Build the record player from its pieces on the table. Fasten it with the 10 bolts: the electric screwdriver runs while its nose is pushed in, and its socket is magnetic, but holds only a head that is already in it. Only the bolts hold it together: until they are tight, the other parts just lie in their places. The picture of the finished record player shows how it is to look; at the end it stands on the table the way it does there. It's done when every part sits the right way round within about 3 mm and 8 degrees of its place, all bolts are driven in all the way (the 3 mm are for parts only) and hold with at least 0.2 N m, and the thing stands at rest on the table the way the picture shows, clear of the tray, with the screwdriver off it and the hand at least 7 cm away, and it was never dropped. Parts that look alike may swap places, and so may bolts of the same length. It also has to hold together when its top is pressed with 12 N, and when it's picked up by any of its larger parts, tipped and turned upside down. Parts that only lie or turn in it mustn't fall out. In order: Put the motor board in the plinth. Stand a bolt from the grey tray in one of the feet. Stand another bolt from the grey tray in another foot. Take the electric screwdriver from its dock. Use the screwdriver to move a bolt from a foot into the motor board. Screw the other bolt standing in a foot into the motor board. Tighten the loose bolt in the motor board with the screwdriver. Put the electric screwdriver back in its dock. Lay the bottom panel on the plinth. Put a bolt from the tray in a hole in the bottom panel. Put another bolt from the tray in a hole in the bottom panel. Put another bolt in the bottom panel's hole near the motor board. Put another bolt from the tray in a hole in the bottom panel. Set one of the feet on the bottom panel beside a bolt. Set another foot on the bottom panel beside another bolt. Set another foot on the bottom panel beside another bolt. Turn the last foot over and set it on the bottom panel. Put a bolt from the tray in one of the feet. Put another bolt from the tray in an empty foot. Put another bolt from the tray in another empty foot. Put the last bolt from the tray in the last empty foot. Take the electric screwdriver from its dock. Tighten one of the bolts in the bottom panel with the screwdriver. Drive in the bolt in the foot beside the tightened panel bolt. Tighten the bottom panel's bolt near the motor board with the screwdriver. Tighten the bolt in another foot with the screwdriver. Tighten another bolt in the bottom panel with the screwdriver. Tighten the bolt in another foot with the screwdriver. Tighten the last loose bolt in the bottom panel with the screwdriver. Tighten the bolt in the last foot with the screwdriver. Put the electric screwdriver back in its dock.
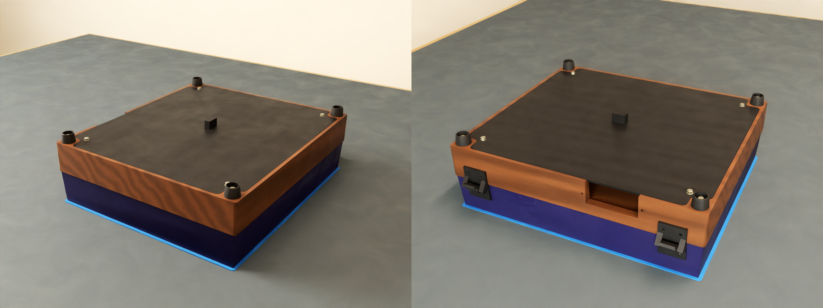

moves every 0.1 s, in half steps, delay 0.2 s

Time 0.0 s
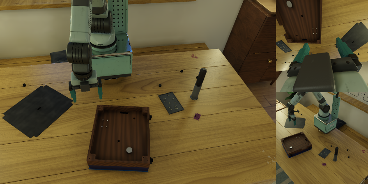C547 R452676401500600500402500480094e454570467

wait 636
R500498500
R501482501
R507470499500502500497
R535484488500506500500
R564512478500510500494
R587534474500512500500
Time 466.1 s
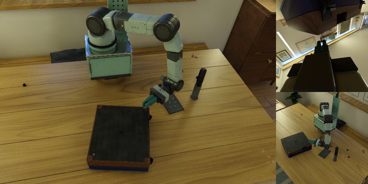C547 R514712423427502432568500427006e536633473

hold
hold
hold
hold
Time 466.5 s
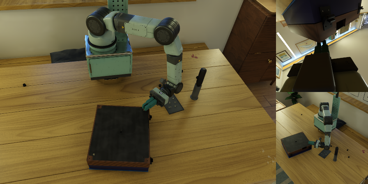C547 R514716422427502432568500427006e536636472

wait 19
R500502500
R500504500503500500500
hold
hold
hold
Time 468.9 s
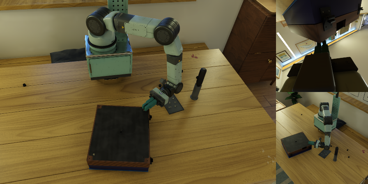C547 R514716422427503432568501427006e536636472

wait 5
R500502500
hold
R500504500
hold
R500504500
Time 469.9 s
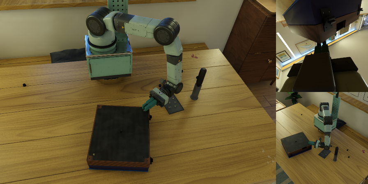C547 R514716422427503432568501427006e536636472

hold
R500502500
R500502500
hold
R500502500
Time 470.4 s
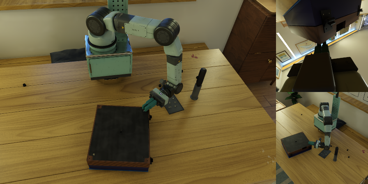C547 R514717422427503432568501427006e536637472

hold
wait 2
Re509500519
hold
hold
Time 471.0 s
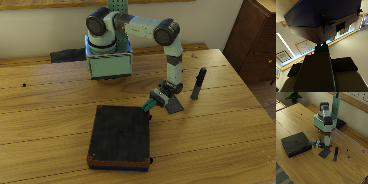C547 R514717422427503432568501427006e537637472

hold
R500502500
hold
hold
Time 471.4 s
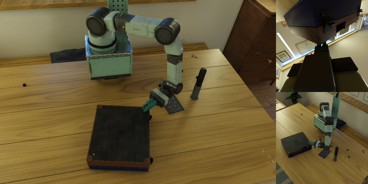C547 R514717422427503432568501427006e538637474

R500502500
hold
R500504500
hold
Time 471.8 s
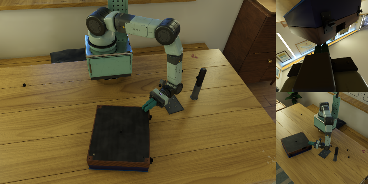C547 R514718422427503432568501427006e538638474

R500502500
R500502500
hold
R500502500
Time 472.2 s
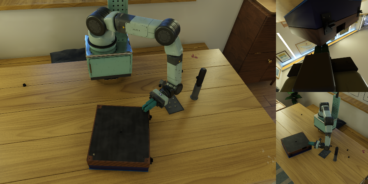C547 R514718422427503432568501427006e538638474

R501502499
R500502500
R501504501
hold
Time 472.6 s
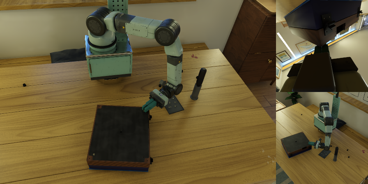C547 R514719423427503432568502427006e538639474

R500502500
hold
hold
R499502499
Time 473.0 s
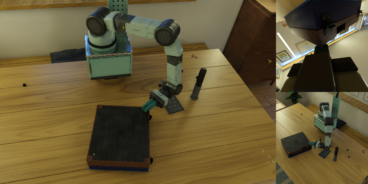C547 R514719423427503432568501427006e538639474

hold
hold
hold
R500502500
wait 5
Re517504544
hold
R500502500500500500514
R500502500501500499509
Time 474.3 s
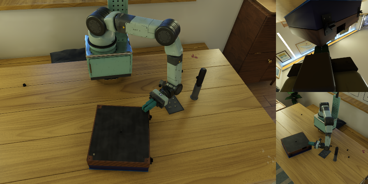C547 R514719423427503432568501427006e539639477

hold
hold
hold
hold
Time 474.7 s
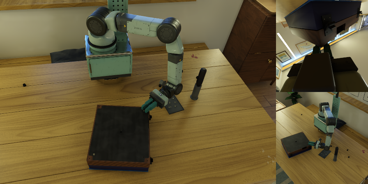C547 R514719423427503432568502427015e540639480

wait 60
R500490500
R500472500
R501448501
R503426503503502497505
R515426508512504487500
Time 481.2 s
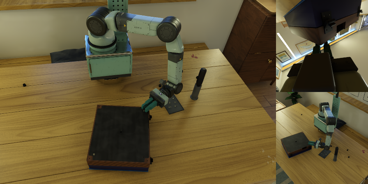C547 R514717423427504432568501427015e540637480

R533438516526508469503
R548464524535512458500
R554488527538514453500
R553506530538514453500
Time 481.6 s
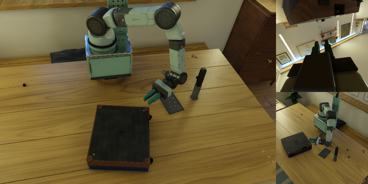C547 R517703424426517435566501425020e535618481

R556512533538514450503
R557512537537514448500
R557512537536514447504
R559518539534514448500
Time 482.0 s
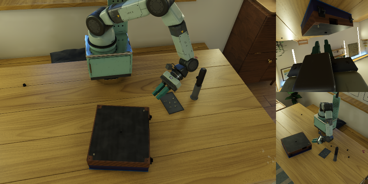C547 R529702431434557452559501419019e524602476

R560528540533514447500
R554538540528514451500
R543544534524512458500
R534548526519508467500
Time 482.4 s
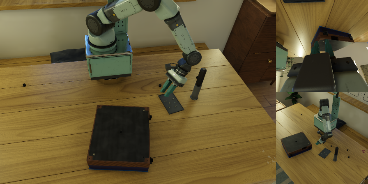C547 R541706438457587474551500414023e515594470

R526552520514506474505
R518556514511504482500
R509556508506504489497
R504556504503502495500
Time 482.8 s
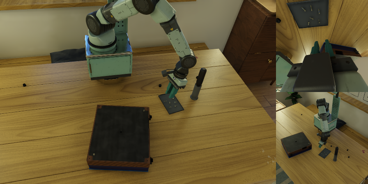C547 R549716444479597489545500411028e511595464

R500556503
R499558501
R499558499
R499552499
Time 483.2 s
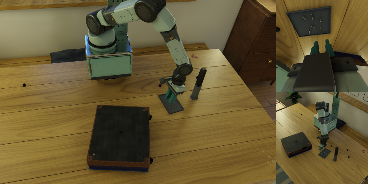C547 R550727445484598493544500410025e514602461

R499542501
R500526500
R500512500
hold
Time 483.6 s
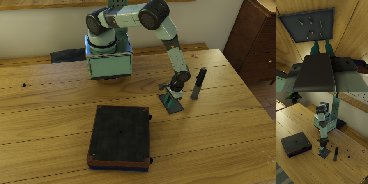C547 R550738445484598493544500410025e519610459

hold
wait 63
R500500500500500500486
R500504500
R500506500
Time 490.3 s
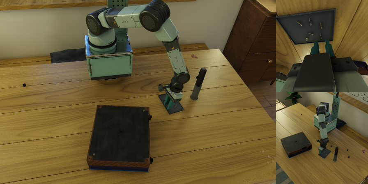C547 R550739445484598492544500410025e519611459

R500508500
R500508500
R501508501
R503508500
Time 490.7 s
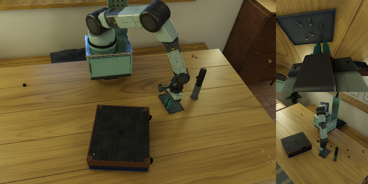C547 R550740445484598492544500410011e520612459

R503508500
R500506500
R500504500
R500504500
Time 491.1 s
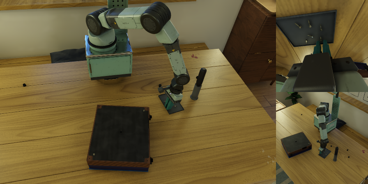C547 R550742445484598492544500410011e520613459

R500504500
R500504500
R500504500
R500504500
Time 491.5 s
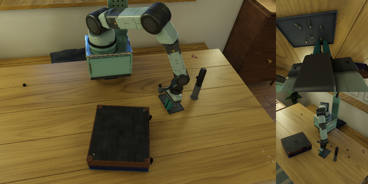C547 R550743445484598492544500410011e521614459

R500504500
R500500500
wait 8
R500500500500500500490
hold
hold
hold
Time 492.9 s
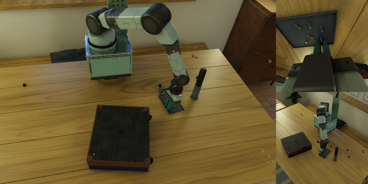C547 R550743446484598492544500410011e521614459

hold
hold
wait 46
R500488500
R500470500
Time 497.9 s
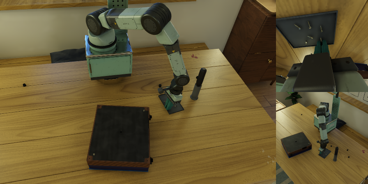C547 R550743446484598492544500410006e521614459

R501442499
R500418500500502500500
R492404494500510503500
R477402483497524508500
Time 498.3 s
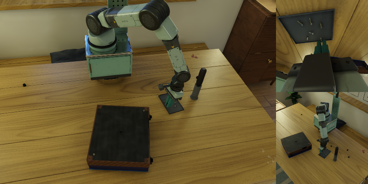C547 R550735445484598492544500410006e519610460

R459414472495540515500
R445438466496552520500
R440458462497560524500
R438472464498564525500
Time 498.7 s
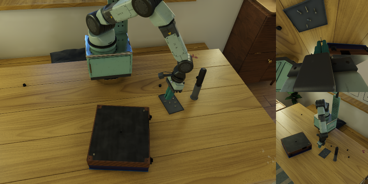C547 R544717442476597494525500403006e511597462

R435484466501564526500
R437492471504562523500
R436496474507564523500
R438500478510562523500
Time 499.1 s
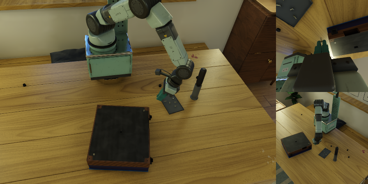C547 R531711434460591508480500402006e508597459

R440500481511562522500
R440498484513562521500
R438498488516562518500
R442498492519562515500
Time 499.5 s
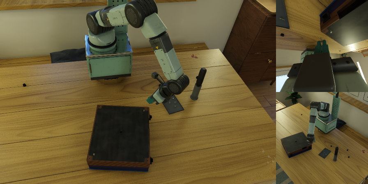C547 R519711430456583534439500421006e504603451

R444498494520562514500
R448496493521564511500
R449496494522564510500
R451494493522562507500
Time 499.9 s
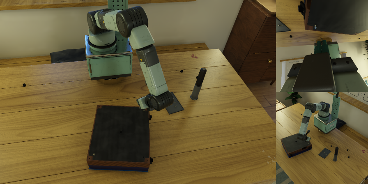C547 R507710428469572562411500455006e496609441

R451494493524562503500
R452492494524562500500
R452494494524562497500
R452496494524564497500
